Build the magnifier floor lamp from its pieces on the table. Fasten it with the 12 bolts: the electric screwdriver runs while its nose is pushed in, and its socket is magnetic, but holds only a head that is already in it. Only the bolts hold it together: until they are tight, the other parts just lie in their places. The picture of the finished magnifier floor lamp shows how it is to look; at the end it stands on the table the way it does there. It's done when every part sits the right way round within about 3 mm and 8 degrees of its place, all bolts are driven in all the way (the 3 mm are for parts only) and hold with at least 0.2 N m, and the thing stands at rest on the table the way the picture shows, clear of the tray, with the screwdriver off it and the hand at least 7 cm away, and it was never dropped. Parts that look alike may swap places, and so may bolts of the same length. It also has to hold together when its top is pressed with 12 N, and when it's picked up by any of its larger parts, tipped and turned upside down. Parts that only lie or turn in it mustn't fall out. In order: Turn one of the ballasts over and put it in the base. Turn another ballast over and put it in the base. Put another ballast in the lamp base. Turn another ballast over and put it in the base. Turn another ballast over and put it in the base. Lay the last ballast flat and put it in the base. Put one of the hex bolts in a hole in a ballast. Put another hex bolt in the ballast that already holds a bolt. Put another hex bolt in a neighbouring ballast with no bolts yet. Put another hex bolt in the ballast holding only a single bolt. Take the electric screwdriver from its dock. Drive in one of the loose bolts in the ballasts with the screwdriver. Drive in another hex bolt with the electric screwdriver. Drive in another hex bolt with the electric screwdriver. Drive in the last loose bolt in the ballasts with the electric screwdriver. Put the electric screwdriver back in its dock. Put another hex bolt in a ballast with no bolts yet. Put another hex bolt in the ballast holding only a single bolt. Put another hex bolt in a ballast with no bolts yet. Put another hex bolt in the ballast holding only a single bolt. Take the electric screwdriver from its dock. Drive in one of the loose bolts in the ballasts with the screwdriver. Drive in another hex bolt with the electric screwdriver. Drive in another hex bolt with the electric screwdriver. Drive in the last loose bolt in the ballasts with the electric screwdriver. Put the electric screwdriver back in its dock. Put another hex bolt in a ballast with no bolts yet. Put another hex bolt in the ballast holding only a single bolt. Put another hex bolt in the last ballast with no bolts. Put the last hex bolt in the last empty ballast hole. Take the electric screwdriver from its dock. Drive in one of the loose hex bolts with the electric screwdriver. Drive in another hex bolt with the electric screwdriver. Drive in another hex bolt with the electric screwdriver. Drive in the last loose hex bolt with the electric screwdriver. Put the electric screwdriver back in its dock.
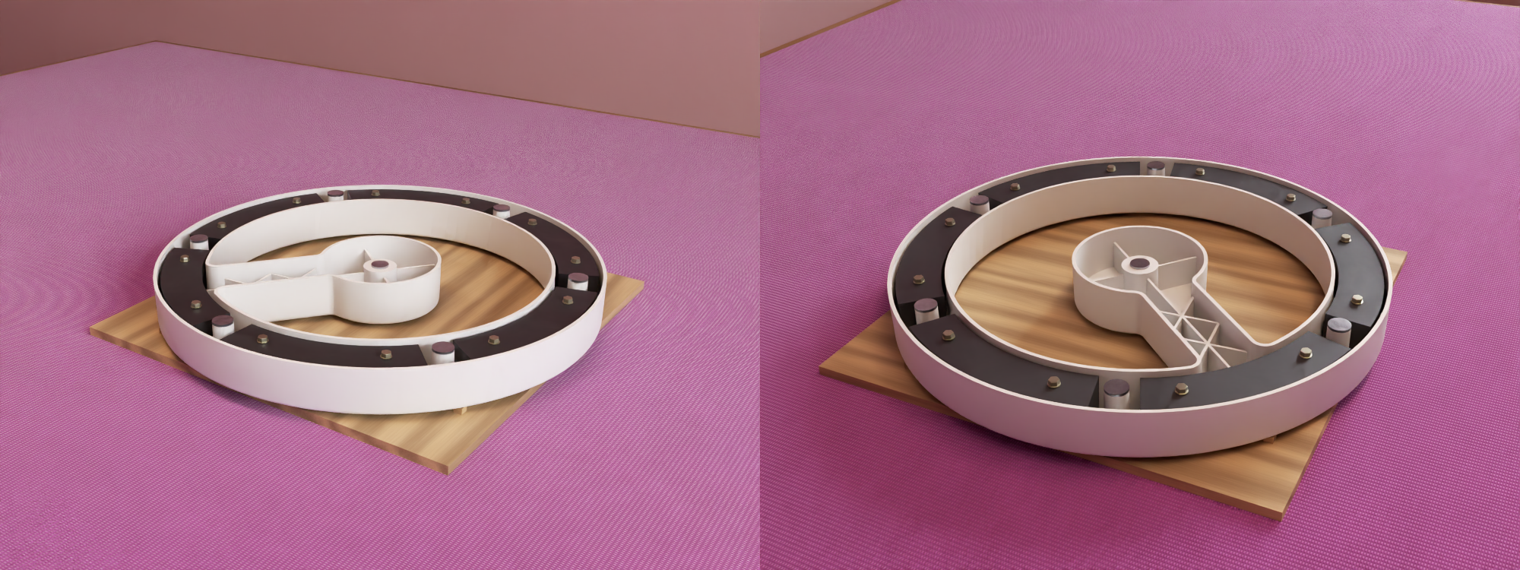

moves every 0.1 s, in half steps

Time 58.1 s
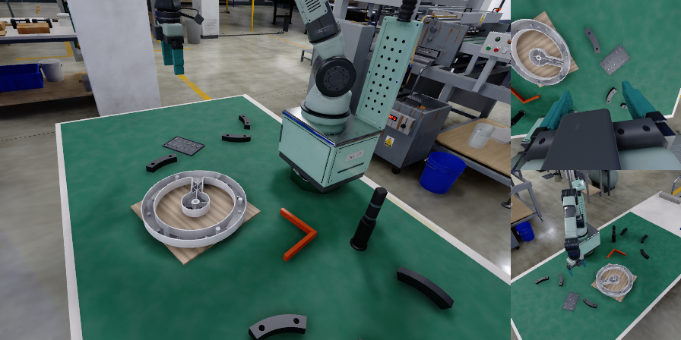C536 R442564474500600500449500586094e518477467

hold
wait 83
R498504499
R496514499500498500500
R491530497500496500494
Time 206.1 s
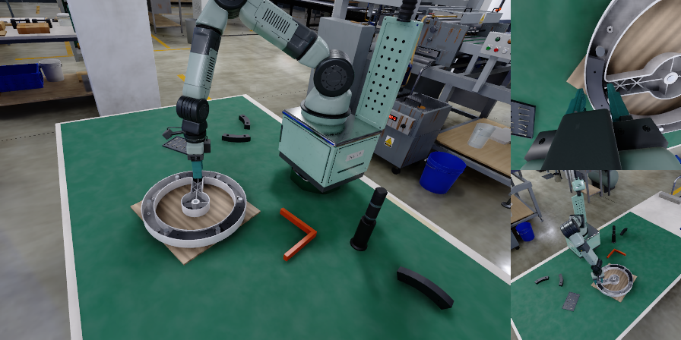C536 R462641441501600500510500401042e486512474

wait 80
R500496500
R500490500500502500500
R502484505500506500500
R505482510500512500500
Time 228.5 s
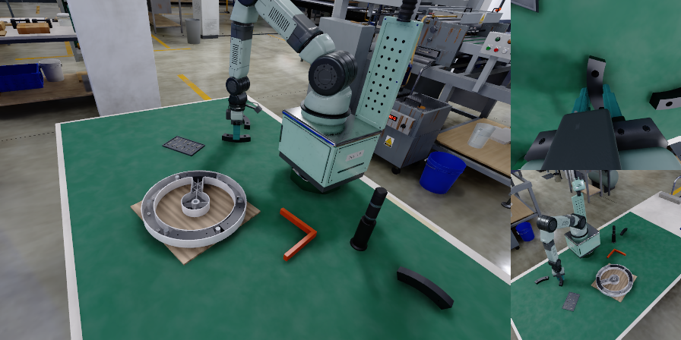C536 R491647518500600500497500600028e503508510

R500492500494500500500
R500486500487500500500
R497480501481500500500
R496476501473500499500
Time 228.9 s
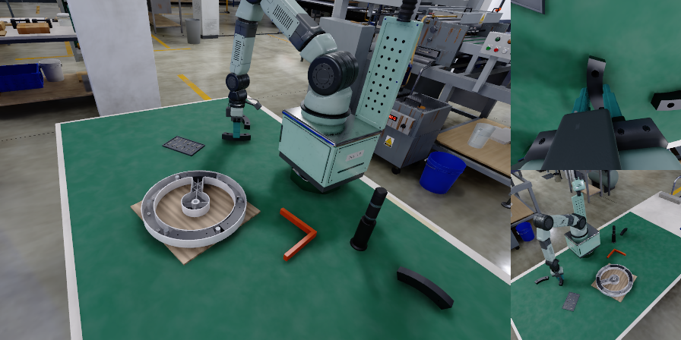C536 R491645518501599489497511599028e508507516

R497478497468500501500
R496486494466500500500
R496490494464500500500
R496492494464500500500
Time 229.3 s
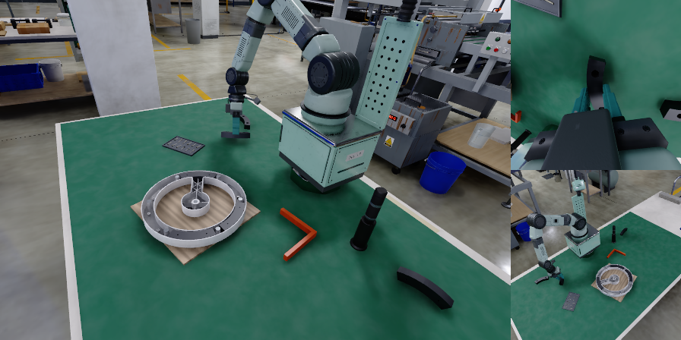C536 R491642517501593464497536593028e520511529

R496492494466500500500
R496494494467500499500
R495494496466502500500
R496494494466502500500
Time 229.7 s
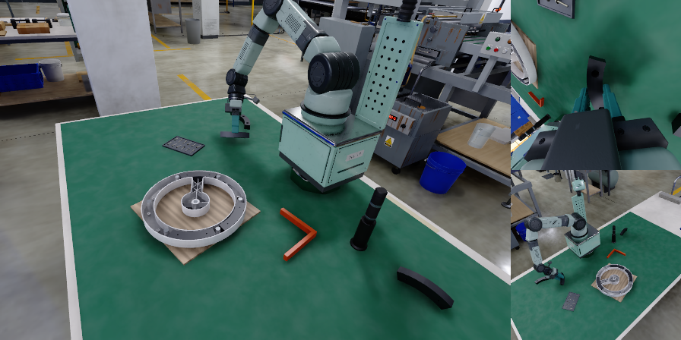C536 R490641516501581442498558581028e527521539

R496496494466500500500
R496496494467500499500
R498496495467500499500
R496498494464500500500
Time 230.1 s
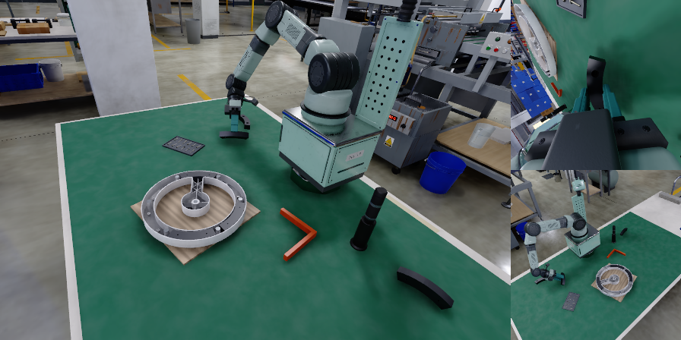C536 R489641515502564423498577564028e530533545

R498500495464500500500
R497502497467500499500
R497504497468500499500
R496508499475500499500
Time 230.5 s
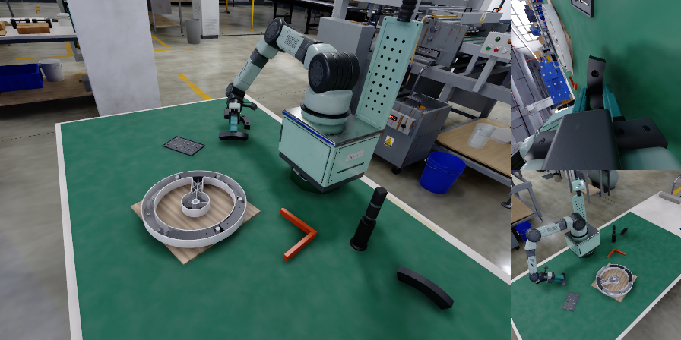C536 R488642514502544410499590544028e531548548

R497512501479500499500
R499512502483500500500
R502508501489500500500
R502504501
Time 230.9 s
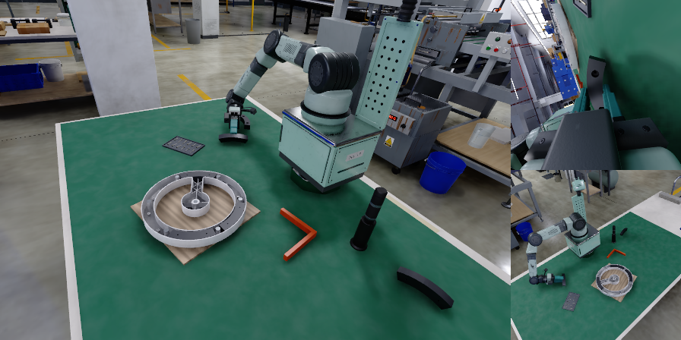C536 R488644514502535406499594535028e531557548

R500500500498500499500
R500500500498500499515
R500500500498500499510
hold
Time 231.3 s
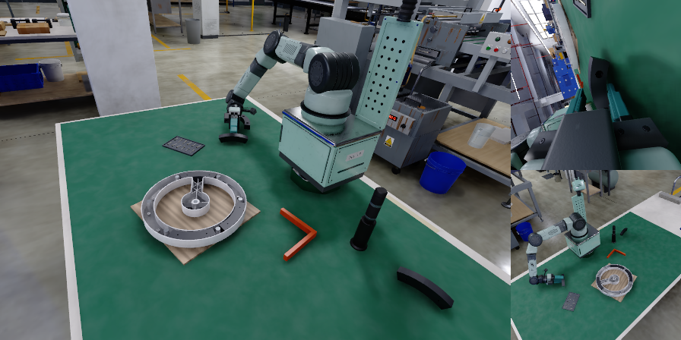C536 R488644514502535406499594535043e530558548

hold
hold
hold
R501500498500500500505
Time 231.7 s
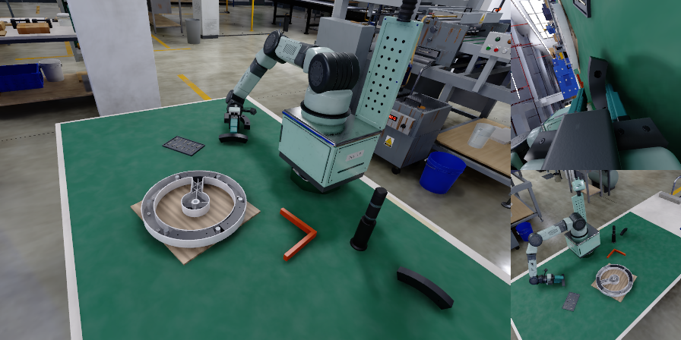C536 R488644514503534406499594534038e530558548

hold
R500500500
hold
hold
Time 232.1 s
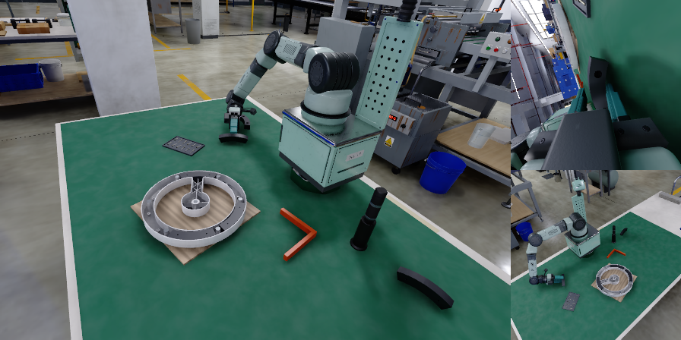C536 R488644514503535406499594535038e531558548

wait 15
R499496504
R498484523502500501500
R498472540506500500500e511482504
R499468538513500500500
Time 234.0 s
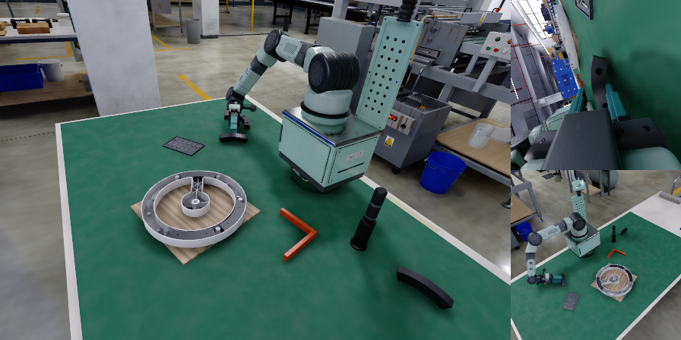C536 R488641518502537407499593537038e531556549

R501472522519500500505
R501482504527500501500
R499490496532500501503
R499494491536500500500
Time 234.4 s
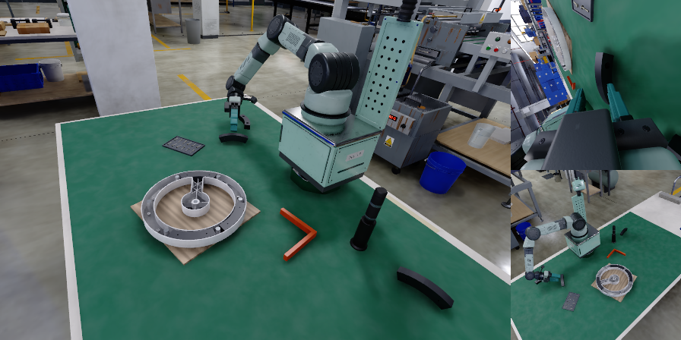C536 R488637521502553415498585553041e533542548

R501498492538500501500
R501498492540500502500
R501498492540500502504
R501498492538500501500
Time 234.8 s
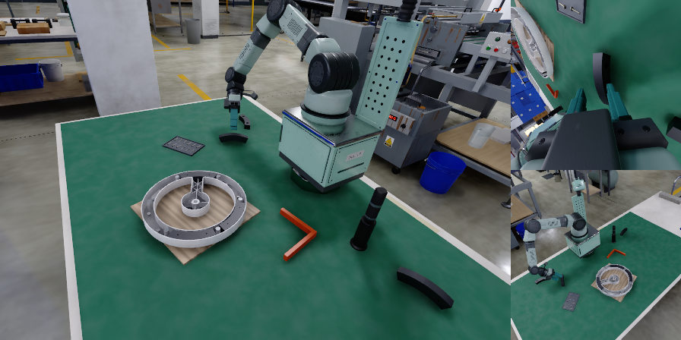C536 R488636519501575434498566575041e531525542

R500498494538500501505
R500498494538500501500
R500498494538500501500
R500498494538500501500
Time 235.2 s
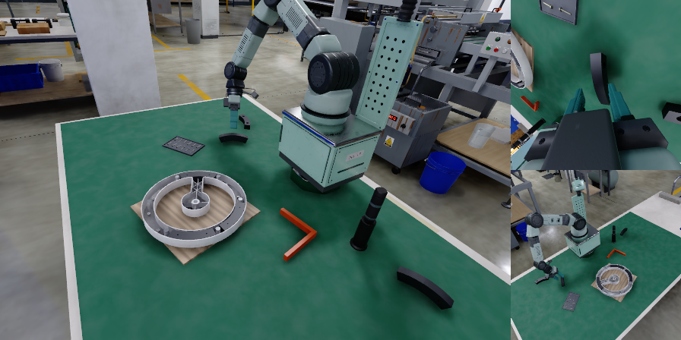C536 R488636517501590457497543590046e525512533

R498498493540500502503
R500498494538500501500
R500498494537500498500
R499498496532500499500
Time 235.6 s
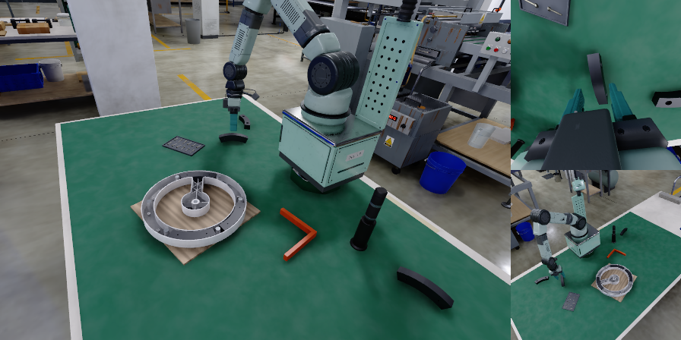C536 R488636516500599484497516599049e515501517

R499498496527500501500
R501498498521500501500
R501498498515500501504
hold
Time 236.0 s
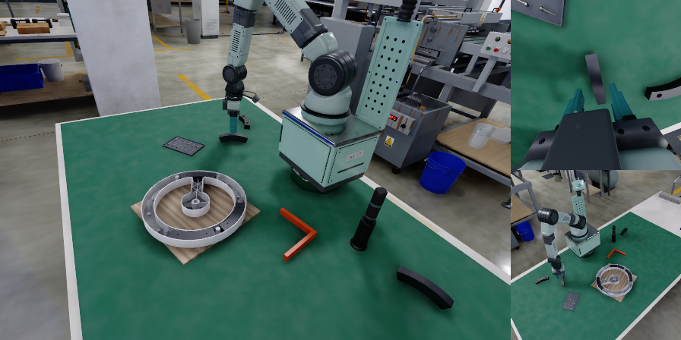C536 R488635515499600499497501600053e508498505

R500500500503500499497
hold
hold
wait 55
R500500500500500500503
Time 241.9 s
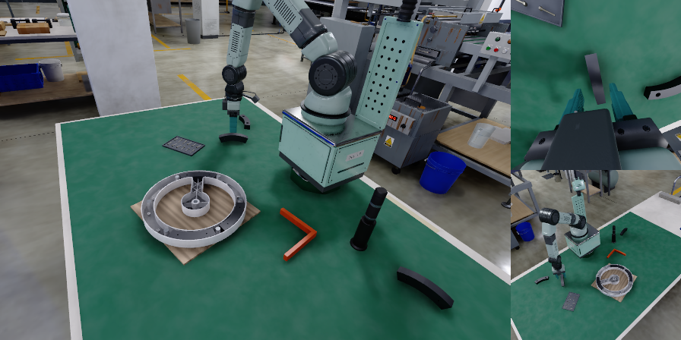C536 R488635515500600500497500600050e507498504

R500504500
R502510501500500500493
R502520501500498500500
R501528503500498500487
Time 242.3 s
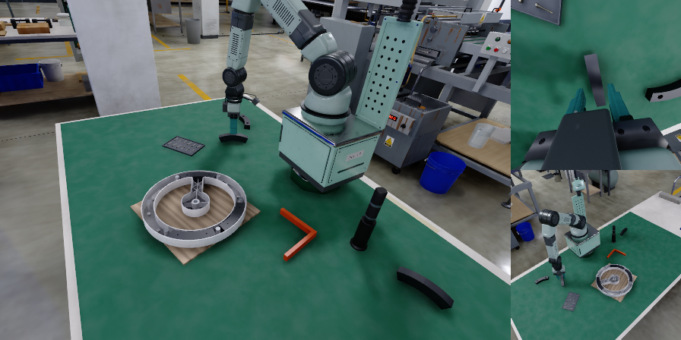C536 R488638515500600500496500600040e506500504

R501532503500498500500
R501530503500498500500
R499522502
R499512502
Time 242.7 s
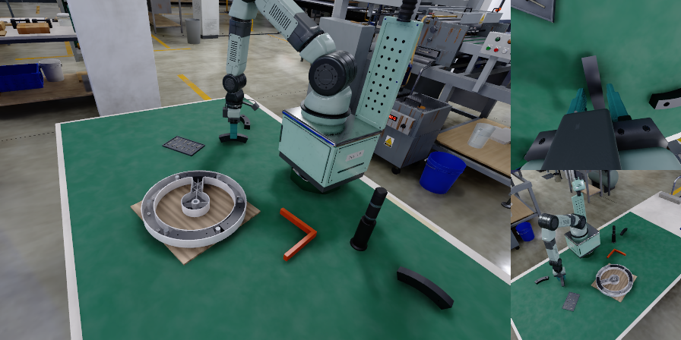C536 R488644516500600500495500600040e502505507

R500504500
hold
R500500500500500500461
hold
hold
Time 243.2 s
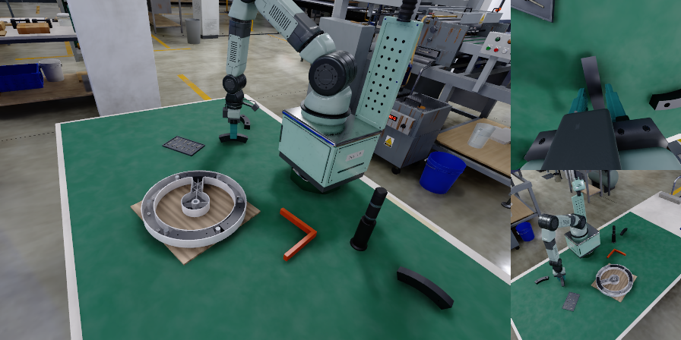C536 R488644516500600500495500600028e502506507

hold
hold
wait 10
R500500500498500499500
R500498500496500501500
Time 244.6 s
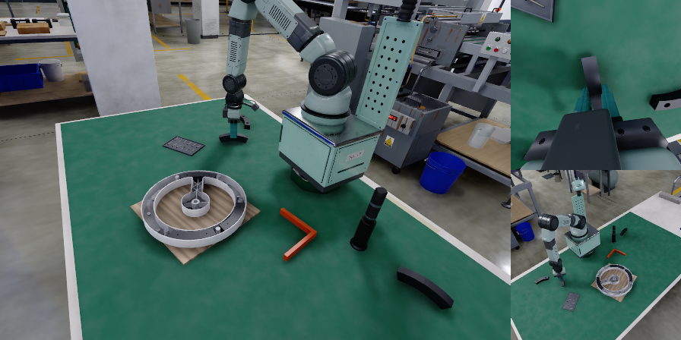C536 R488644516500600500495500600023e503506507

R501496503489500500500
R501492504481500500500
R499490508475500499500
R499492508468500499500
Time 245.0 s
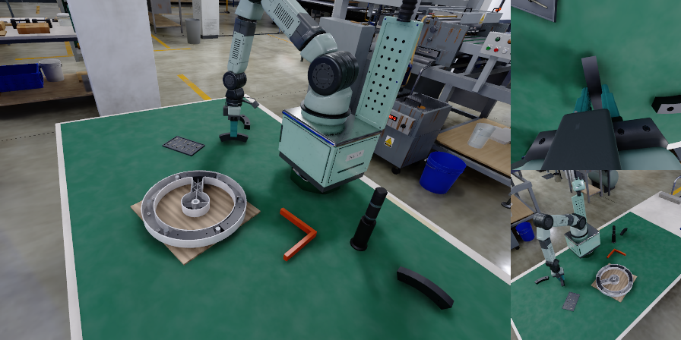C536 R488643517501599488495513599023e510507518

R500492511465500498500
R498492510465500498500
R498494510464500500500
R498498510462502499500
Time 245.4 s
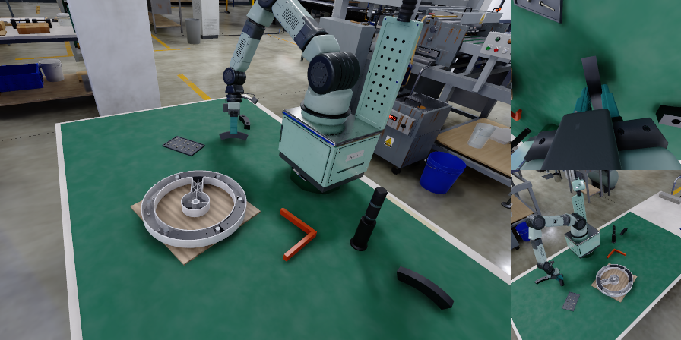C536 R488642519502593462495538593023e522515533

R498500512462502499500
R498500510466500500500
R500500511468500499500
R499504508470500500500
